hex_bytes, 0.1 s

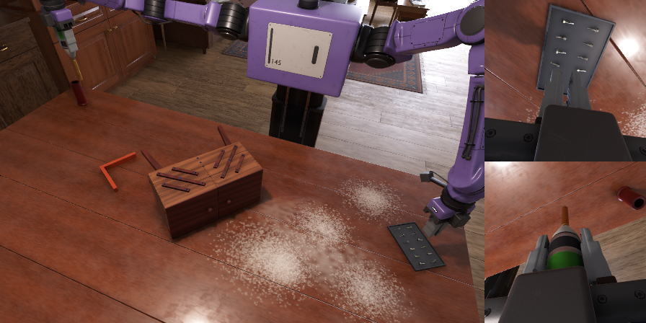R -585 447 1031, 0 100 0, -81 0 59, 37. L 543 696 475, 2 100 0, -97 2 -25, 10. Base. Camera 785, 2 69 73, 100 -3 0

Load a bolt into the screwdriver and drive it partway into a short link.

800800800800800800B6580881381E80E80969CE3A800800800
